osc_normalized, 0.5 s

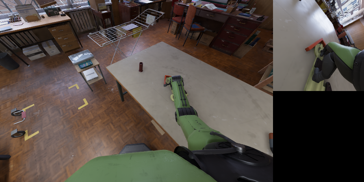R 648 -389 772, -3 -33 -94, 100 -8 0, 32, tips 17 16 107, 15 80 109, 6 44 74, -10 40 66. Base. Head -5 54. Camera 123 -7 1448, 59 -5 -81, -9 -100 0

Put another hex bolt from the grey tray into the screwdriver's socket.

[0.006, -0.003, 0.054, -0.005, 0.000, -0.004, 0.36, 0.000, 0.000, 0.000, 0.005, -0.013, -0.004, 0.000, 0.000, 0.000, 0.000, 0.000, 0.000, 0.000, 0.000, 0.000, 0.000, 0.000]
